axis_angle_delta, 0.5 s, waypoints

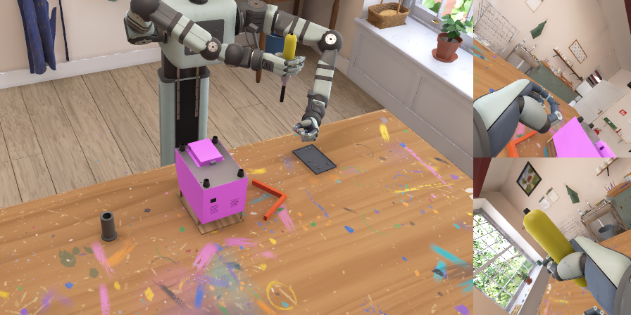R 557 153 480, 2 100 3, 100 -2 0, 0, tips 11 44 98, 18 41 104, 3 37 103, -9 35 99. L 580 162 226, 22 -97 11, -98 -22 0, 0, tips 15 -35 90, 16 -45 91, 6 -37 53, -9 -36 46. Base. Camera 1753 -579 1218, -71 32 -63, 37 93 7

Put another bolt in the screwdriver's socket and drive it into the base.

right position: 0.0 0.0 0.1; rotation: -0.89 -0.14 -0.44 0.3; gripper: 0.0; thumb: 0.6 2.0 -1.2; index: -0.2 -1.9 -1.0; middle: 0.2 -0.5 -0.3; ring: 0.0 -0.1 0.0
left position: 0.6 -0.8 0.8; rotation: -0.94 -0.27 0.21 5.5; thumb: 0.1 -0.5 -0.2; index: 0.1 0.4 -0.3; middle: 0.0 0.0 0.0; ring: 0.0 0.0 0.0
base: 0.0 0.0 0.0
